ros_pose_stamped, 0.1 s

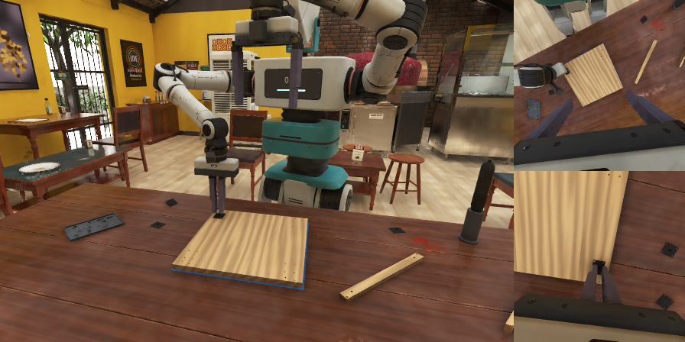R 395 -129 42, 0 0 -100, 33 -94 0, 11. L 468 75 391, 1 0 -100, 0 100 0, 128. Base. Camera 1046 389 440, -82 -47 -31, -50 87 1
right_pose: {position: {x: 0.3947, y: -0.1294, z: 0.0417}, orientation: {x: 0.986, y: 0.166, z: 0.000, w: 0.002}}
right_gripper: {position: 0.0113}
left_pose: {position: {x: 0.4677, y: 0.0746, z: 0.3911}, orientation: {x: 0.001, y: 1.000, z: -0.001, w: 0.004}}
left_gripper: {position: 0.1280}
base: {forward: 0.0000, left: 0.0000, turn_left: 0.000}

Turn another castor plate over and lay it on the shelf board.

right_pose: {position: {x: 0.3934, y: -0.1484, z: 0.0558}, orientation: {x: 0.977, y: 0.212, z: -0.008, w: 0.013}}
right_gripper: {position: 0.0513}
left_pose: {position: {x: 0.4677, y: 0.0745, z: 0.3917}, orientation: {x: 0.001, y: 1.000, z: -0.001, w: 0.004}}
base: {forward: -0.0003, left: 0.0000, turn_left: 0.000}
